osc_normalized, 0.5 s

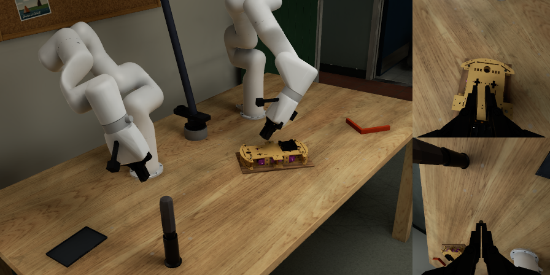R 335 -549 197, 25 20 -95, -88 -37 -31, 2. L 376 1 124, -30 -50 -81, -84 54 -2, 13. Camera 1227 -1187 815, -63 64 -44, 73 68 -6

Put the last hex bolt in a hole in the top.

[0.143, 0.472, 0.143, -0.175, -0.184, 0.517, 1.00, 0.166, -0.204, 0.077, -0.196, 0.073, -0.158, 0.72]
